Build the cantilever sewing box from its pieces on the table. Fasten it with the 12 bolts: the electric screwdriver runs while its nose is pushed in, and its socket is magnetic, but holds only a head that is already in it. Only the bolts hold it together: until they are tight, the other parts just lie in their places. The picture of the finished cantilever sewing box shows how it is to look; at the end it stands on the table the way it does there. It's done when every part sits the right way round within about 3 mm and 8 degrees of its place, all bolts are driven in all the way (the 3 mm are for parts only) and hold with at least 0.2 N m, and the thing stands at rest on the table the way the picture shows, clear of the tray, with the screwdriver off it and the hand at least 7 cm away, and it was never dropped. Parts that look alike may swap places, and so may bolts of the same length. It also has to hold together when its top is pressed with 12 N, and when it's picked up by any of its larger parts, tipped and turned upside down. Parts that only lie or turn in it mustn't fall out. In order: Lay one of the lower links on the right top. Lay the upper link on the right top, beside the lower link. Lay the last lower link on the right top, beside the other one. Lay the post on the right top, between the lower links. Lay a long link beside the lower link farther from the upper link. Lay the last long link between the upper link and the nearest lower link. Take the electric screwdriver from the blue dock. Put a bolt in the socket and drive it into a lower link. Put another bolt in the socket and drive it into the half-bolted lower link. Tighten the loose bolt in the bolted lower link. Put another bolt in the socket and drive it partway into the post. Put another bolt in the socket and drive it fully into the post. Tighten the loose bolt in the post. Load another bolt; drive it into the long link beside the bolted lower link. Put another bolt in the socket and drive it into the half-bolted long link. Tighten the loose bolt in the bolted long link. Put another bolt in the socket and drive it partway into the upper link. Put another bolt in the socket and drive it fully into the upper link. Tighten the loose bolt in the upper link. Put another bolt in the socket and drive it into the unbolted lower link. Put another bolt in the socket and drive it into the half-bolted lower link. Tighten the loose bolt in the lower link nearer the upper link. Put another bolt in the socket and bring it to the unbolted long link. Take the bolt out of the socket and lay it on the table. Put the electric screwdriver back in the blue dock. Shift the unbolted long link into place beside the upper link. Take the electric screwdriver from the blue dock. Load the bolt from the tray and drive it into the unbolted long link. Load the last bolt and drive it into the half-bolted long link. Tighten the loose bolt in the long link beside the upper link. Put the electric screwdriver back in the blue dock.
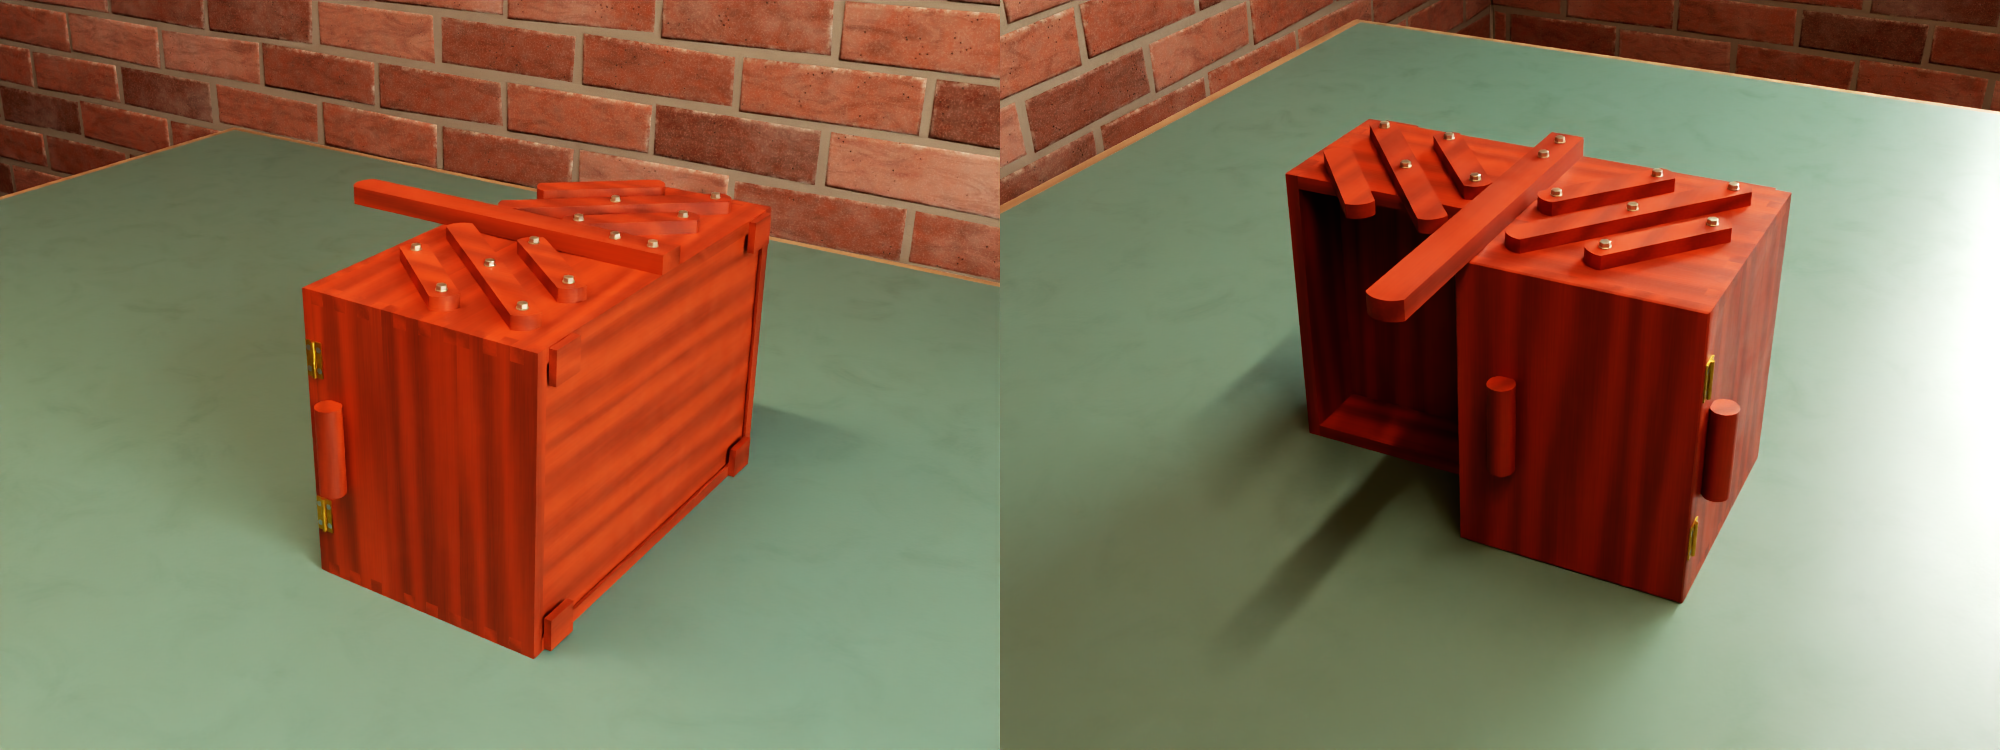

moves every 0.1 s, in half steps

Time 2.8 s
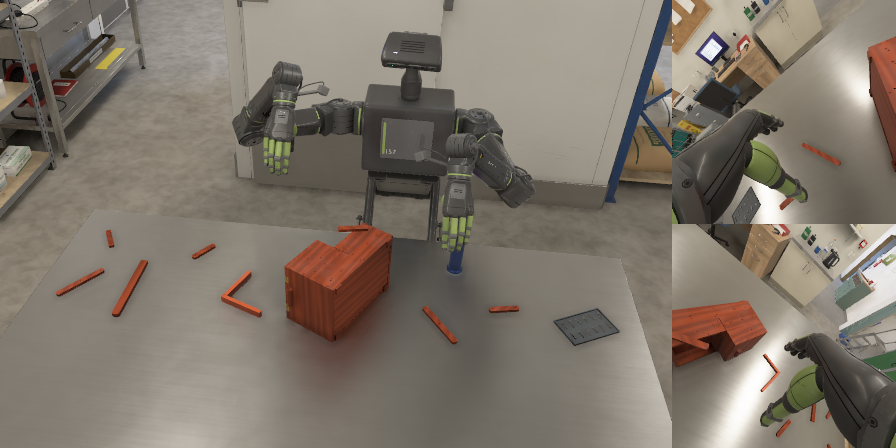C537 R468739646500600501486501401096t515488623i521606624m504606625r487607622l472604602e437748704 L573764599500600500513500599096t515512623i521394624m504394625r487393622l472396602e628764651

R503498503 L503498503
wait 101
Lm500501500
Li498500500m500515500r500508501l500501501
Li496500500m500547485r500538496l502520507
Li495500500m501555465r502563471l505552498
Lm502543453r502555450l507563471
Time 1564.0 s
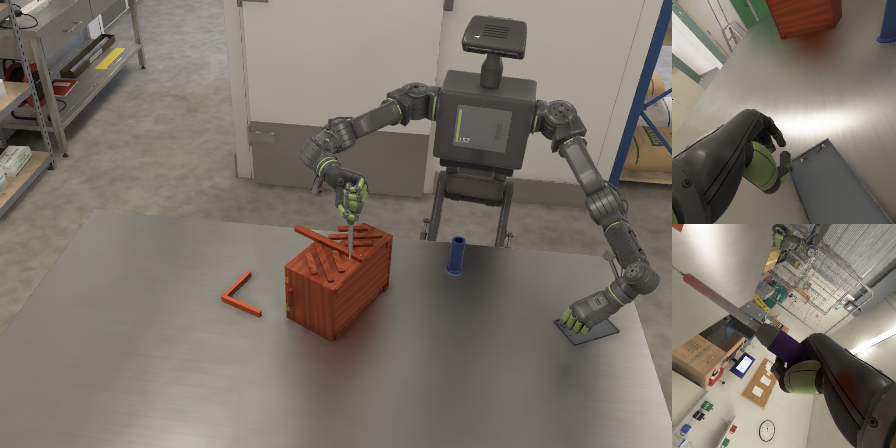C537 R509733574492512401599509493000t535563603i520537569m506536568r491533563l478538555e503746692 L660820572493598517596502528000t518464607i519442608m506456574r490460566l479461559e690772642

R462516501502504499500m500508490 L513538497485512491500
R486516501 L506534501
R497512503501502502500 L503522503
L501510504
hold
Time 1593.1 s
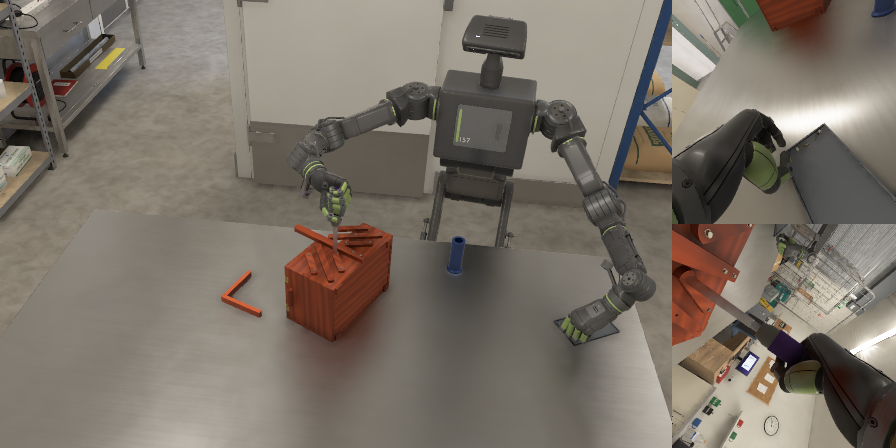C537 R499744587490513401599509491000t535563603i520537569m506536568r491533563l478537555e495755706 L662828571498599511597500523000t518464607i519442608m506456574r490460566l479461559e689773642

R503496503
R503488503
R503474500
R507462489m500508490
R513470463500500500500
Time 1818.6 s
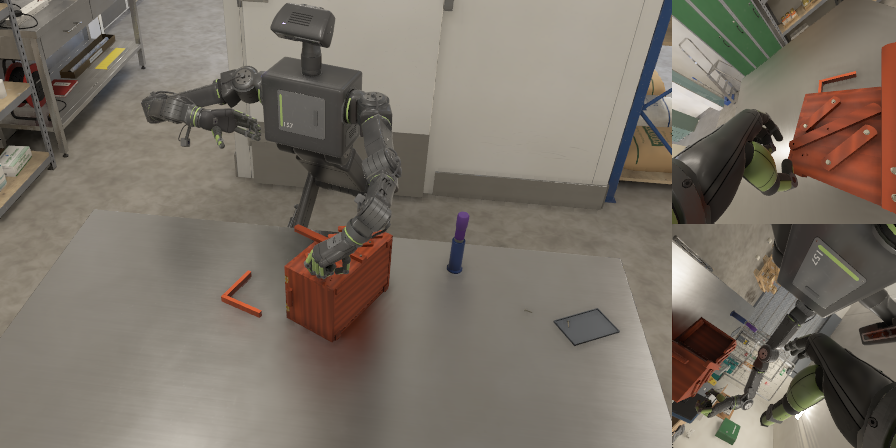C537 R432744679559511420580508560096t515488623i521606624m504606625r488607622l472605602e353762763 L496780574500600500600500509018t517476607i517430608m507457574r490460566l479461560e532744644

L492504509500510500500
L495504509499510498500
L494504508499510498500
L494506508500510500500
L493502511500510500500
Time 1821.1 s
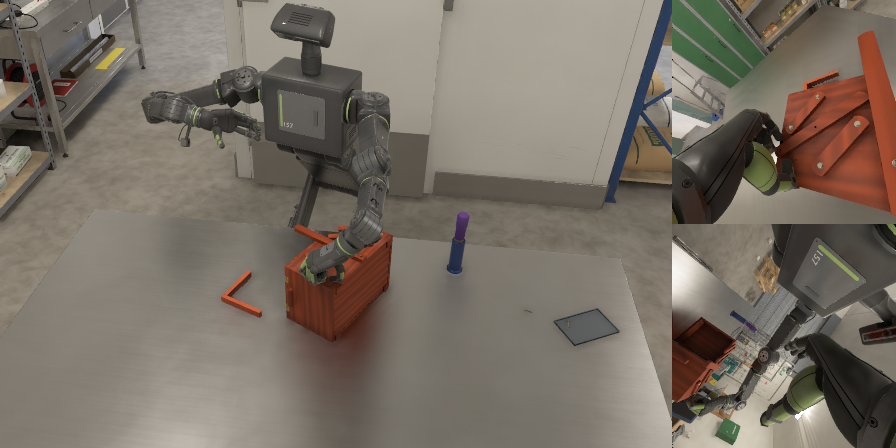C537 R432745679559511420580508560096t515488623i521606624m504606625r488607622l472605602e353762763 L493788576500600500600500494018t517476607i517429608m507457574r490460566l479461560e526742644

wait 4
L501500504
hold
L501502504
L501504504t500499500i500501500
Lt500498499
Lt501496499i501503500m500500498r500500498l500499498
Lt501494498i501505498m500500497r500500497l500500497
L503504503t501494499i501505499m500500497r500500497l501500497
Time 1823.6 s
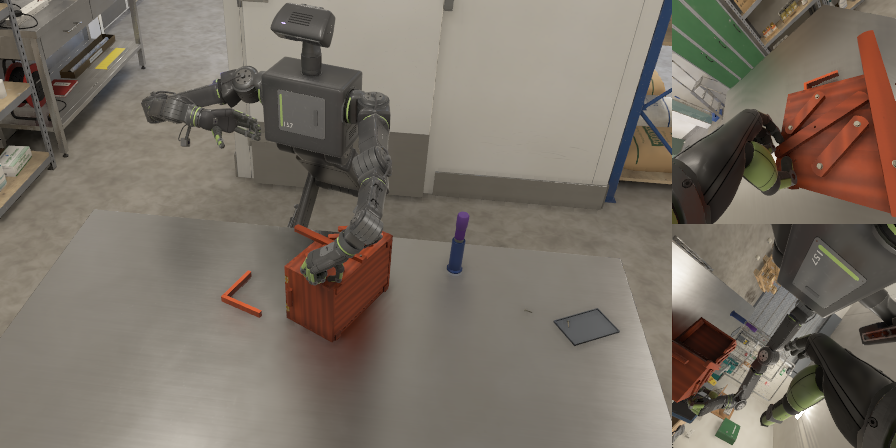C537 R432744679559511420580508560096t515488623i521606624m504606625r488607622l472605602e353762763 L493788577500600500600500494012t517473606i517434607m507457574r490460566l479461559e526743644

hold
Lt500495500i500503501
Li500504501
Li500504501
Li500505500
Lt500498500i500505500
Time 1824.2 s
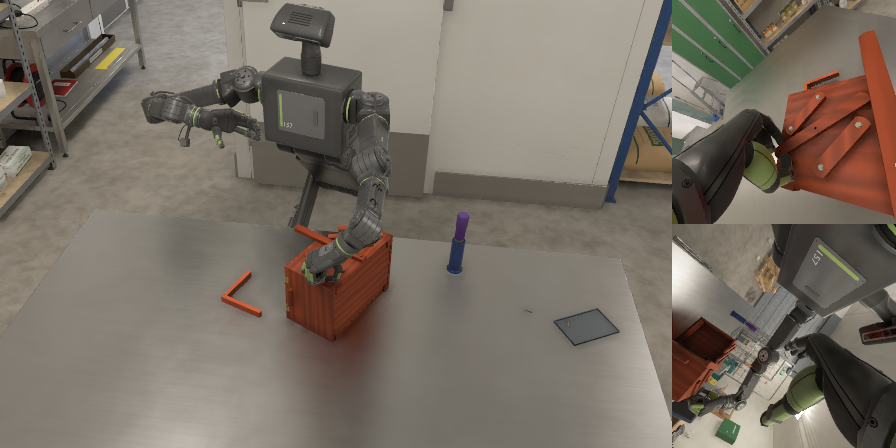C537 R432745679559511420580508560096t515488623i521606624m504606625r488607622l472605602e353762763 L493788576500600500600500494005t517468606i518439608m507457574r490460566l479461560e526743644

Lt500502500i500503500
Lt500500499i500502499
Lt501497498i501504498m500500497r500500497l500500498
Lt501493497i501506497
Lt501494498i501506498m500500497r500500497l501500497
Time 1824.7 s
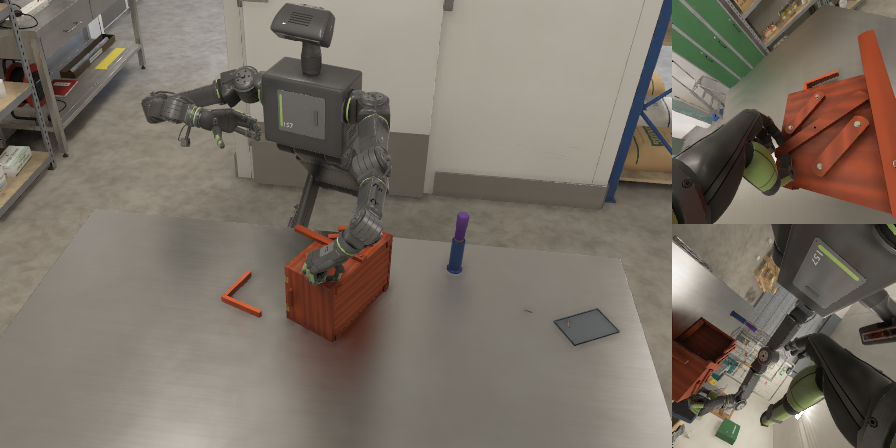C537 R432744679559511420580508560096t515488623i521606624m504606625r488607622l472605602e353762763 L493788577500600500600500494004t518468606i518440607m507457571r490460563l479461558e526743644

Lm500500497r500500497l501500497
Lm500500497r500500497
Lm500500497r500500497l500500498
L503498503m500500497r500500497l500500498
L501492504m500500497l500500498
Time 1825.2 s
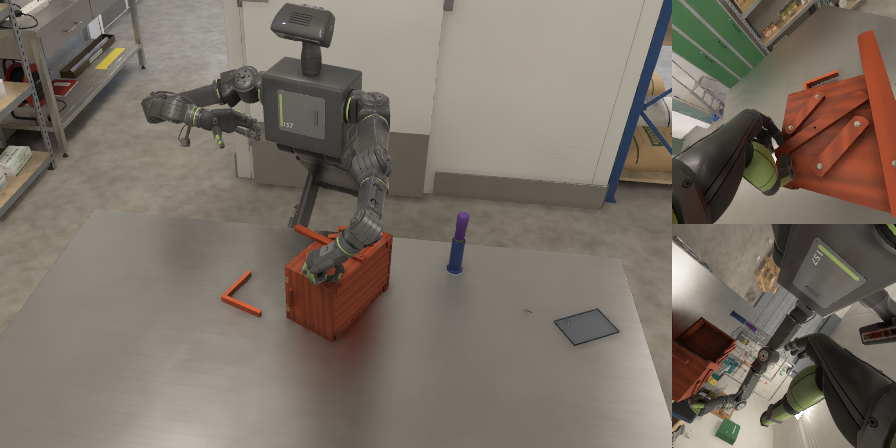C537 R432745679559511420580508560096t515488623i521606624m504606625r488607622l472605602e353762763 L493788577500600500600500494004t518468607i518441608m507457567r490460560l479461554e526743644

L501484504m500500497r500499497l500500498
L501476504m500500497l500499498
L501470504m500499498e487470500
L501472504r499499499
L499478506t500495497m500499499l500499499
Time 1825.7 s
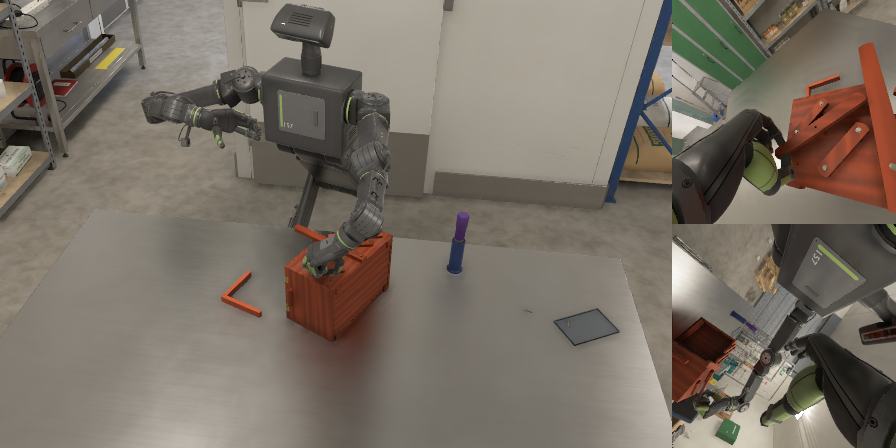C537 R432744679559511420580508560096t515488623i521606624m504606625r488607622l472605602e353763763 L493782577500600500600500494004t518468607i518441608m507456563r490459557l479460552e525739644

L501486504r499498499
hold
L501496504l500499500
Le503508500
Li501507496
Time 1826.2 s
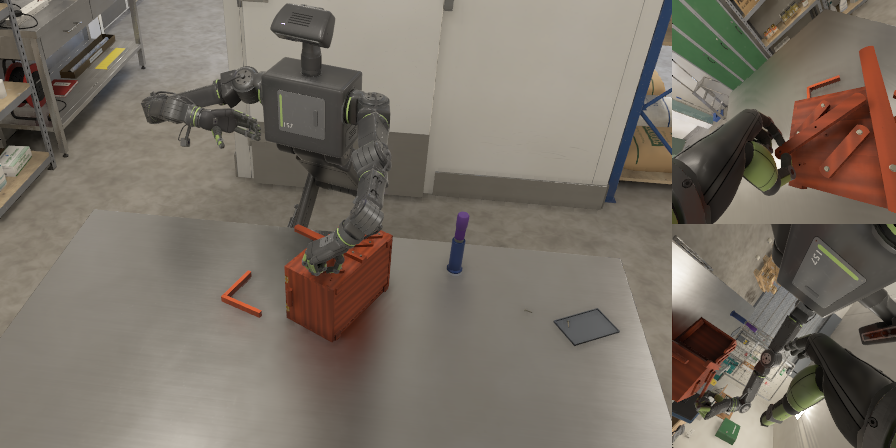C537 R432744679559511420580508560096t515488623i521606624m504606625r488607622l472605602e353763763 L493781577500600500600500494005t518468607i518441608m507455563r490457556l478458551e525738644

hold
hold
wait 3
Lt499495497
hold
hold
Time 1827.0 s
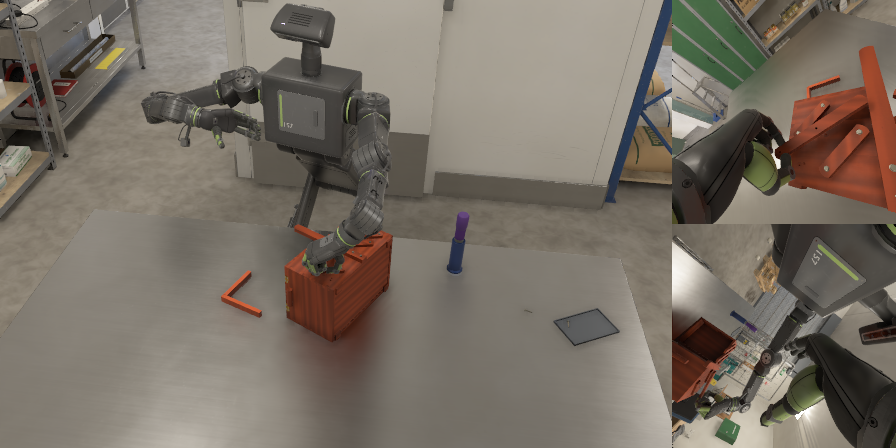C537 R432744679559511420580508560096t515488623i521606624m504606625r488607622l472605602e353763763 L493781577500600500600500494005t517468607i518441608m507455563r490457556l478458551e525739644

hold
hold
hold
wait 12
L504498505500498500500e510516500
L505500503500496500500
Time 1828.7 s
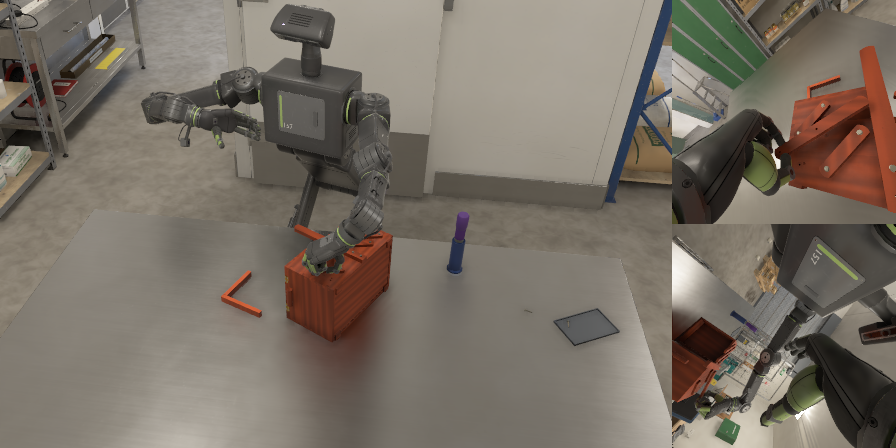C537 R432745679559511420580508560096t515488623i521606624m504606625r488607622l472605602e353763763 L493781577500600500600500495005t517468607i518441608m507455563r490457556l478458551e526740644

L507502505501492502500
L507502505501490502500
L509506505501488502500
L509504505501486502500
L509504505503486500500
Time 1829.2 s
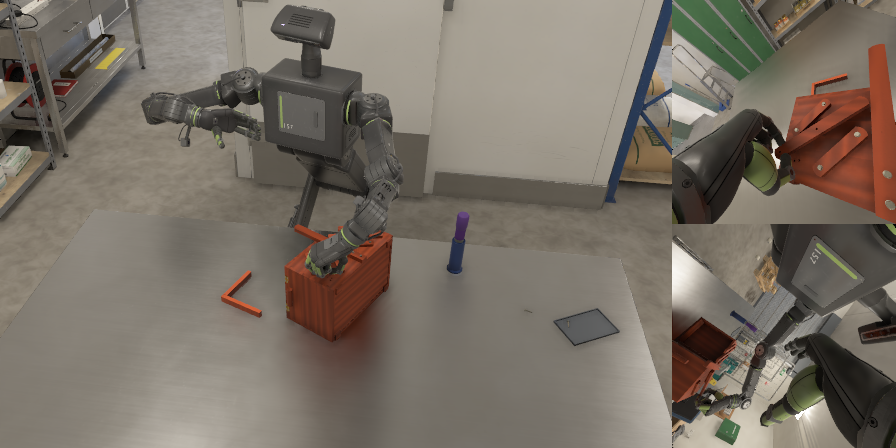C537 R432744679559511420580508560096t515488623i521606624m504606625r488607622l472605602e353763762 L495783577500600501600500505005t517468607i518441608m507455563r490457556l478458551e534750645

L509504505503484500500e515528506
L509504505500484500500
L509504505500486500500
L509506505501488502500
L507504505501488502500
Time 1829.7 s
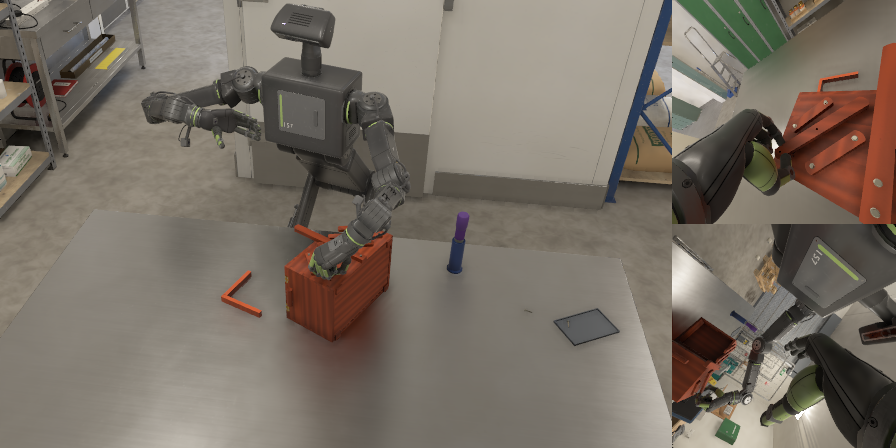C537 R432745679559511420580508560096t515488623i521606624m504606625r488607622l472605602e353763763 L497784578499600503598501518005t517468607i518441608m507455563r490457556l478458551e540757646

L507506505502490499500
L505508503
L501508502
L500508503
L500506503
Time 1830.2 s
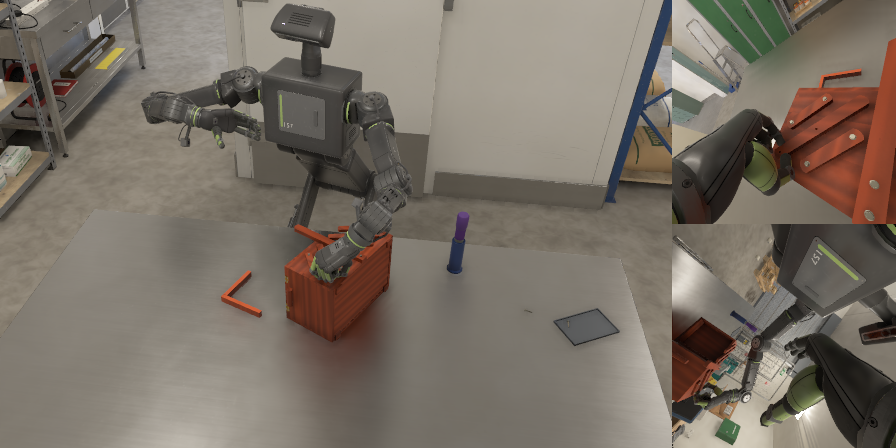C537 R432745679559511420580508560096t515488623i521606624m504606625r488607622l472605602e353763763 L498787578500600503598500522005t517468607i518441608m507455563r490457556l478458551e541760647

L500504503
L500504503
L501498502
L501496502
hold
hold
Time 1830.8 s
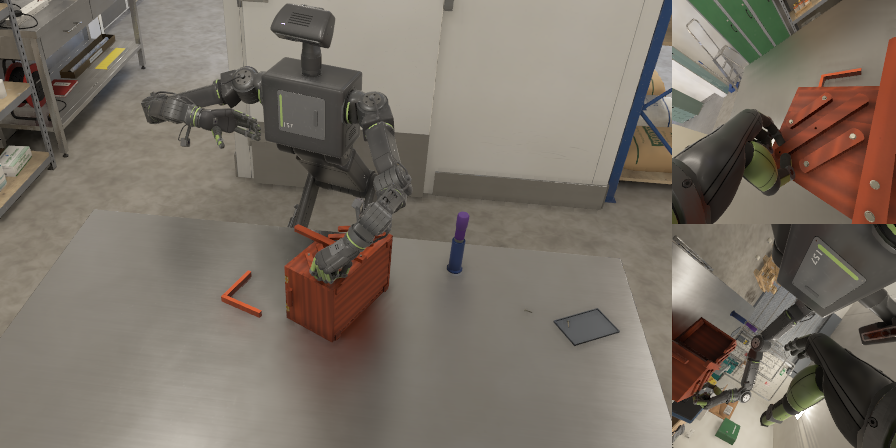C537 R432744679559511420580508560096t515488623i521606624m504606625r488607622l472605602e353763763 L498787578500600503598500522005t517468607i518441608m507455563r490457556l478458551e541760647

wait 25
L500498503498498501500
L500498503498496501500
L503498503500498500500
L503496503500502500500
L501496502500506500500
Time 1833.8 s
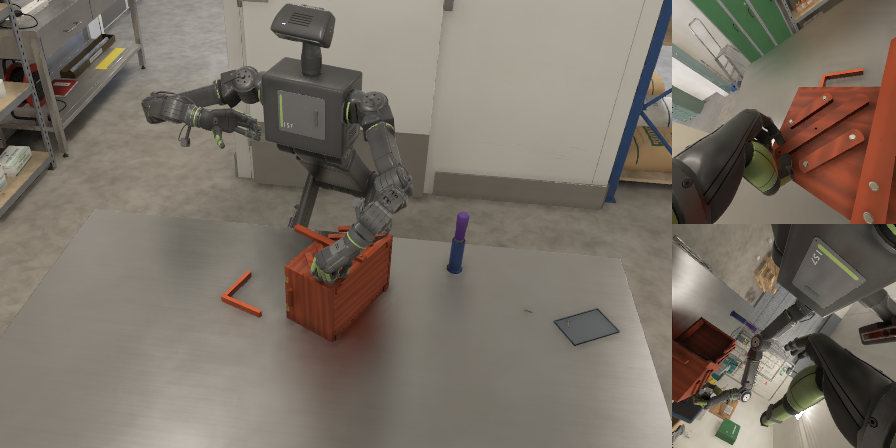C537 R432744679559511420580508560096t515488623i521606624m504606625r488607622l472605602e353763763 L498787578499600503597500523005t517468607i518441608m507455563r490457556l478458551e542761647

L500498503500506500500
L500498503500502500500
L500498503500496500500t500496498i501505497
Lt500498499i500502499
L501498502t500501500i500499500
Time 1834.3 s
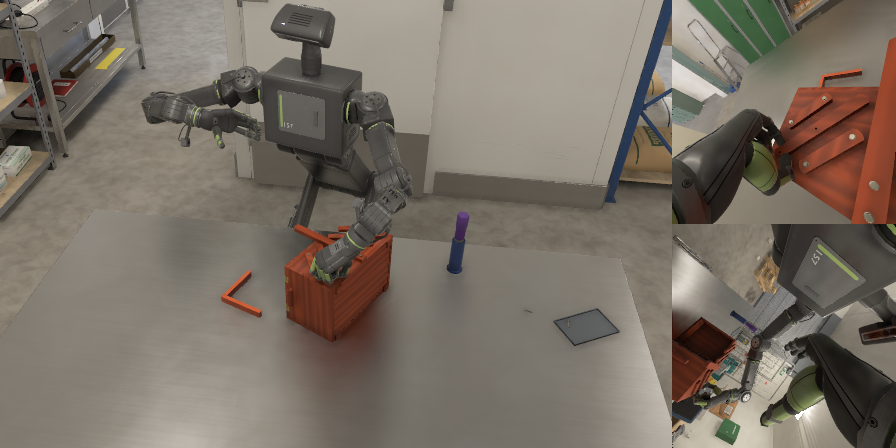C537 R432744679559511420580508560096t515488623i521606624m504606625r488607622l472605602e353763763 L498787578499600503598500522005t517468607i518441608m507455563r490457556l478458551e542761647

Lt500503501i500498500
hold
Lt500501500i500497500m500500501
Lt500501499i499496500m500501505r500502504l500502503
Lm500501506r500502506l500501503
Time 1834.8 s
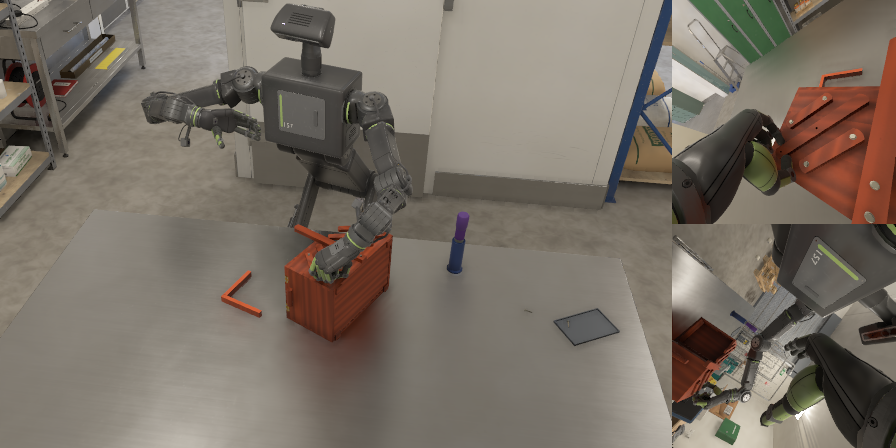C537 R432744679559511420580508560096t515488623i521606624m504606625r488607622l472605602e353763763 L498787578499600503598500522008t517470607i518438608m507455563r489457556l479458551e542760647

Lm500500506l500501504
Lm500500506r500501506l500501505
Lt500503500i500497500m500500505
Lr501500504l500501504
Lm499500502
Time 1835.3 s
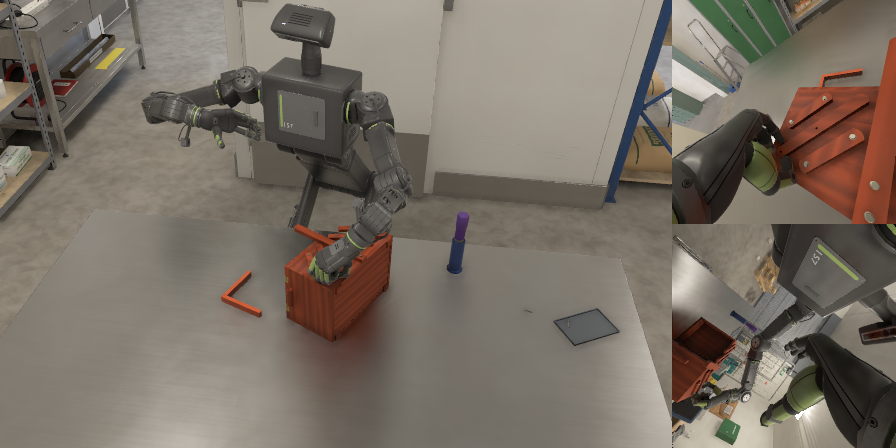C537 R432744679559511420580508560096t515488623i521606624m504606625r488607622l472605602e353763763 L498787578499600503598500522013t517473607i517433608m507456573r490460565l479461558e542760647

Lr500500501
Lm500500501
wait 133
L501494502
L501490502
L500486503
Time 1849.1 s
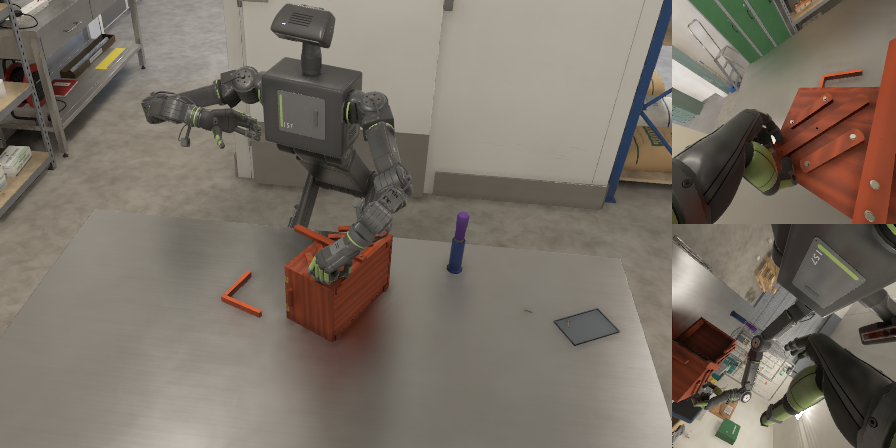C537 R432744679559511420580508560096t515488623i521606624m504606625r488607622l472605602e353763763 L498787578499600503598500522014t517474607i517432608m506456574r490460566l479461560e541760647

L501478504t500502500i500498500
L501452504
L502422506t499503500i499498500
L510414525500492500500
L521424550500480500500
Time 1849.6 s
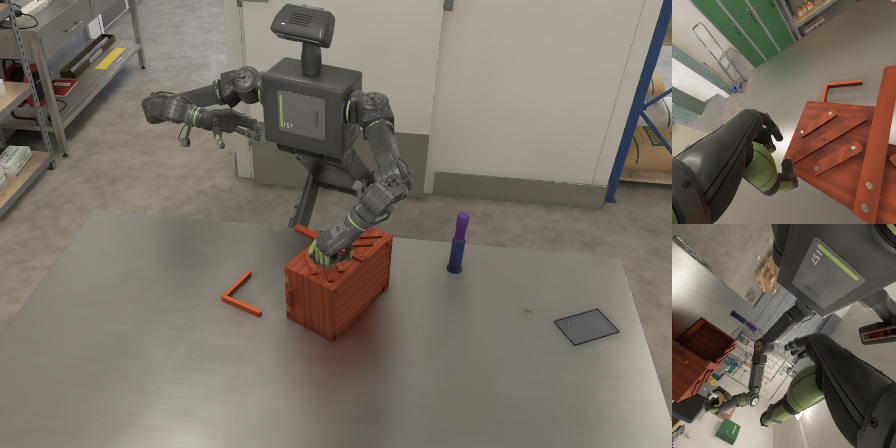C537 R432744679559511420580508560096t515488623i521606624m504606625r488607622l472605602e353763763 L498774579499600503597500523018t517476607i517430608m506456574r490460566l479461560e543755646

L533446571499472498500
L537462586499468498500
L539470595500464500500
L539472597500462500500e581522542
L539472597500462500500e592498546
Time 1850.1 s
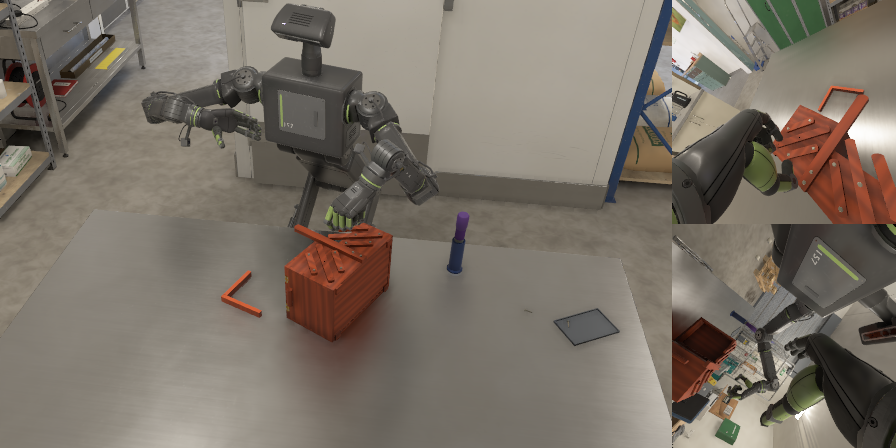C537 R432744679559511420580508560096t515488623i521606624m504606625r488607622l472605602e353763763 L508761602499600500585500553019t516477607i517430608m506456574r490460566l479461560e563765655

L539472597500462500500e589482548
L537474592503466500500e582470549
L531474581503470500500
L524482563502476499500
L517486546500482500500
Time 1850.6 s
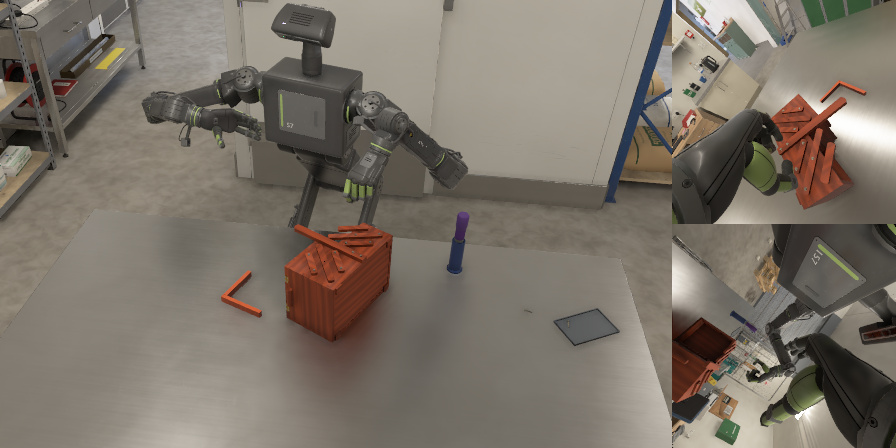C537 R432744679559511420580508560096t515488623i521606624m504606625r488607622l472605602e353763762 L517755624500600499566501575019t516477607i517430608m506456574r490460566l479461560e583759666

L510490528500490500500
L505496512502496499500
hold
hold
hold
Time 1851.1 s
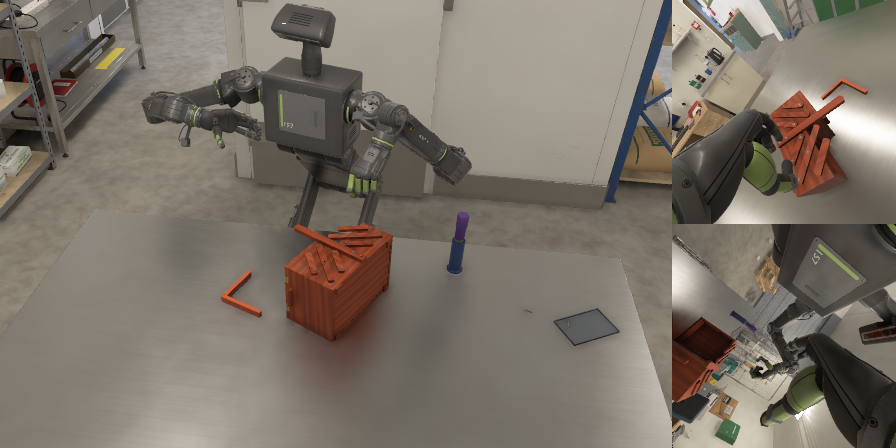C537 R432744679559511420580508560096t515488623i521606624m504606625r488607622l472605602e353763762 L519754627500600500562500579019t516477607i517430608m506456574r490460566l479461560e585757668

hold
hold
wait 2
B499504501
B497511504
L504498502 B494519507
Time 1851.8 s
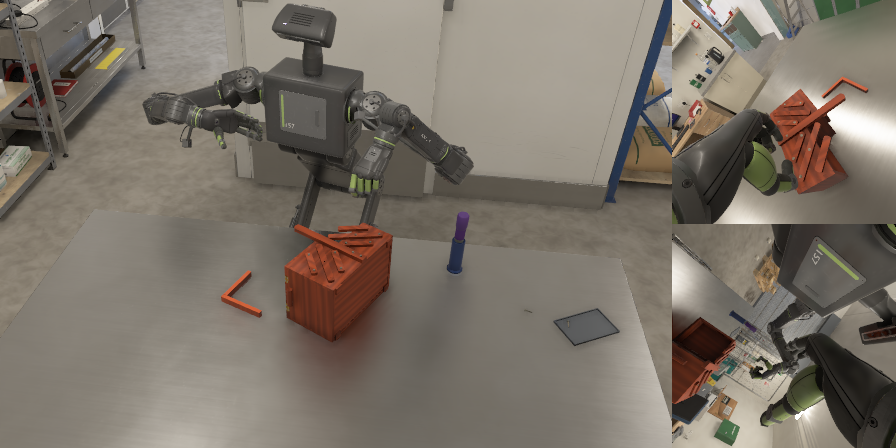C537 R434745679560511420579508561096t515488623i521606624m504606625r488606622l472605602e355763762 L522754627501600500561500579019t516477607i517430608m506456574r490460566l479461560e587757668

B491527510
B489535512
B487542515
B486548517
B484553519
